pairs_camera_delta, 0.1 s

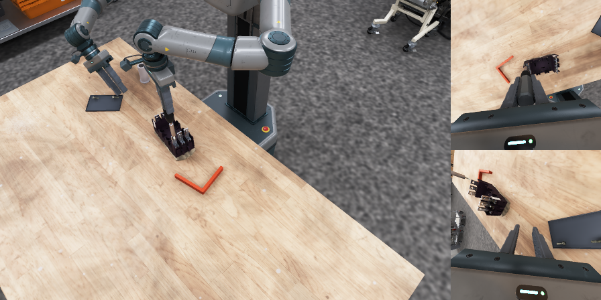R -436 -247 1390, 50 74 44, -75 11 66, 36. L -190 -144 1093, 5 61 79, -51 -66 55, 29. Base. Camera 1083, 0 -59 -81

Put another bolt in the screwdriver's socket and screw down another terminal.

R: position x=-19 y=-12 z=+22 rotation rx=+17.1 ry=+6.9 rz=+19.7 | L: position x=+3 y=+10 z=+14 rotation rx=-0.3 ry=+1.4 rz=+1.3 grip=-29 | base forward=+0 left=+0 turn_left=+0.0
